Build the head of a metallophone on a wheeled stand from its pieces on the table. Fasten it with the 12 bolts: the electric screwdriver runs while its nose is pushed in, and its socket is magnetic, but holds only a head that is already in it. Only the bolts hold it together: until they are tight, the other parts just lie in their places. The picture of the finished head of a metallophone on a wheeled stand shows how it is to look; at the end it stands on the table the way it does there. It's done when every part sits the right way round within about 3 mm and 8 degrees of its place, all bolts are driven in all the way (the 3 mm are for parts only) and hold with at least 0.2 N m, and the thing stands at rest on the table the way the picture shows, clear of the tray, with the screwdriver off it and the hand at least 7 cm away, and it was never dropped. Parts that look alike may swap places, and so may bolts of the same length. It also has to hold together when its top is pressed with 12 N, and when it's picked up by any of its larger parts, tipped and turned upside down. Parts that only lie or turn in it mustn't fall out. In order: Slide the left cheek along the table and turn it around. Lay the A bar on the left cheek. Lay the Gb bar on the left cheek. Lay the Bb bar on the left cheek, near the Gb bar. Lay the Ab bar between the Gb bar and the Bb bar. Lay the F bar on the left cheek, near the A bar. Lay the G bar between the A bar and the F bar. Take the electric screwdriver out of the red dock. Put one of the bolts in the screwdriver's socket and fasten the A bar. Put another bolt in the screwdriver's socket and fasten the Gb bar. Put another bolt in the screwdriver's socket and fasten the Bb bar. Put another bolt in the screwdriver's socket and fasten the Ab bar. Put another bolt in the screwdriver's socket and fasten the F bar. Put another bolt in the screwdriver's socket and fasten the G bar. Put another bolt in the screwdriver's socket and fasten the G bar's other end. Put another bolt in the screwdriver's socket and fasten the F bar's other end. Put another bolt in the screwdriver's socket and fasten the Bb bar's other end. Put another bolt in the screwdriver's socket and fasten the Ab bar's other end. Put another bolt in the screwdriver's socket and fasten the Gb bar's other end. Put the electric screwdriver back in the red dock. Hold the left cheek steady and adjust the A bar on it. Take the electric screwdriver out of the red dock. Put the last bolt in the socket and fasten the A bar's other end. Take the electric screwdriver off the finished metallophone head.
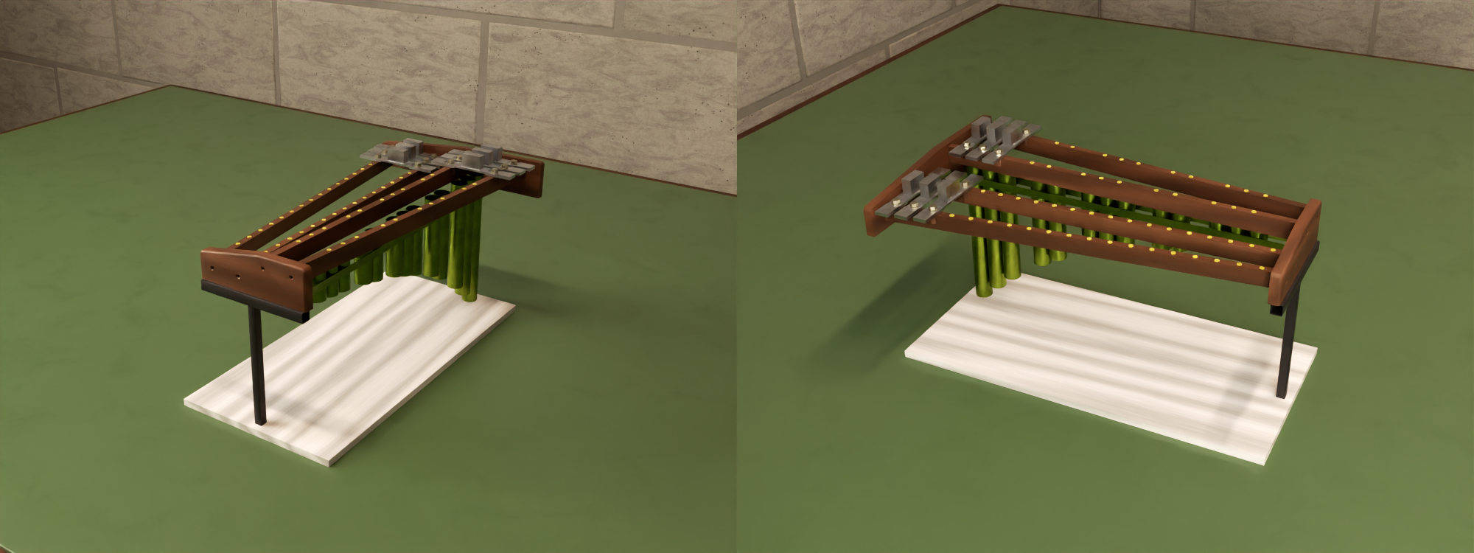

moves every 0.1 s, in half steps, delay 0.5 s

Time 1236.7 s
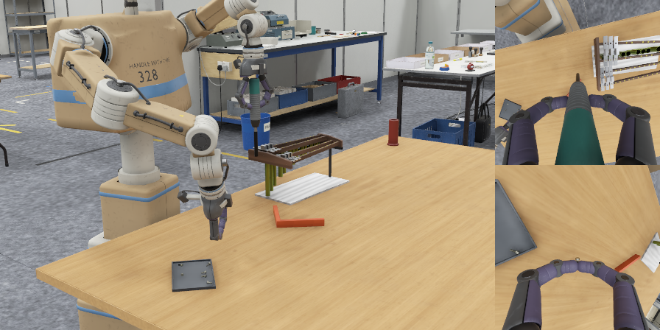C516 R486643619510585552524447581000t500493629i500506630e431559591 L508583701500600501576499564024t500522630i500481630e509495753

R513488558528526509500
R515488559530526510500
R513490558529524512500
R513490558529524512500
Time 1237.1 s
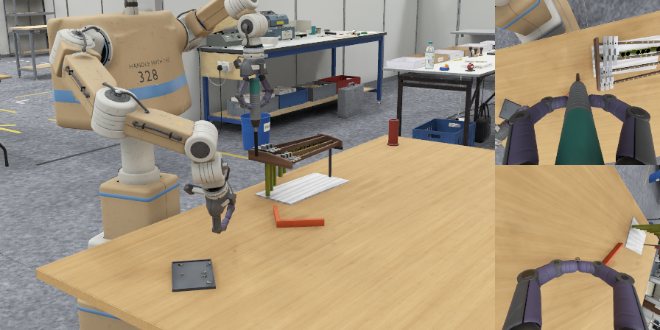C516 R489641631516574565540435564000t500493629i500506630e428564593 L508583701500600501576499564024t500522630i500481630e509495753

R512490557529524512500
R513488558530526513500
R515488559530526513500
R513488561530524513500
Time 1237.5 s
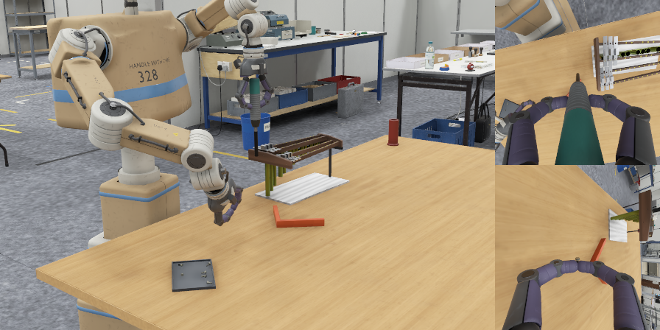C516 R493638643524561575556428541000t500493629i500506630e426572595 L508583701500600501576499564024t500522630i500481630e509495753

R513490561532524514500
R513490558532524514500
R512488560532524514500
R510486559531524516500
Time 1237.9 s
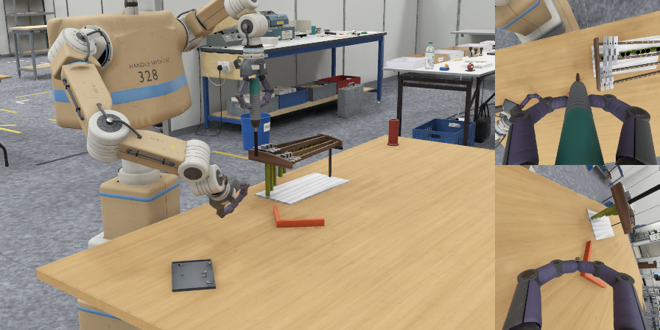C516 R497636657534546582570429511000t500493629i500506630e422580600 L508583701500600501576499564024t500522630i500481630e509495753

R510488559531524516500
R512490557531524516500
R512490560532524517500
R513488561533524516500
